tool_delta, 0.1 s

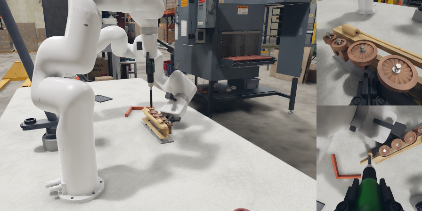R -38 184 1200, 1 100 0, -14 0 -99, 34. L 24 411 1087, -48 41 -77, -85 0 53, 3. Camera 1201, 0 29 96, 100 1 0

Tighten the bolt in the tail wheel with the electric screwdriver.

R501499501500500500466 L496501503500499500503
